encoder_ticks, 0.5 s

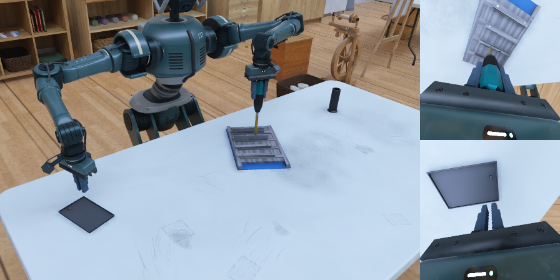R joints 69 86 -81 81 -85 85 63, 357 -569 828, -11 8 -99, -93 -36 7, 9. L joints 109 43 -98 117 -76 88 -128, 387 147 968, 1 0 -100, -35 -94 0, 33. Torso joints 330. Base. Camera 1356 -873 1575, -67 54 -50, 62 79 3
2836,3028,1128,2965,1077,3019,2764,9,3287,2542,932,3383,1188,3052,594,33,330,0,0,2048

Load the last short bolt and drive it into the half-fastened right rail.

2810,2991,1086,2885,1023,2958,2866,9,3284,2543,930,3385,1184,3048,595,0,334,0,0,2048
